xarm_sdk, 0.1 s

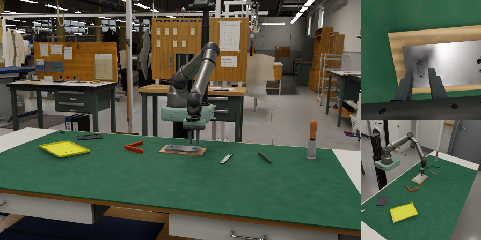R 520 205 54, -2 0 -100, -1 -100 0, 25. Base. Camera 2295 562 532, -95 -23 -20, -24 97 1
arm.set_servo_cartesian([519.8, 205.2, 53.7, -179.7, 0.9, -0.3])
arm.set_gripper_position(197)
base.move(0.0, 0.0, 0.0)

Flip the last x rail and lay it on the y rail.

arm.set_servo_cartesian([520.4, 206.0, 67.6, -179.8, 1.0, -0.2])
arm.set_gripper_position(192)
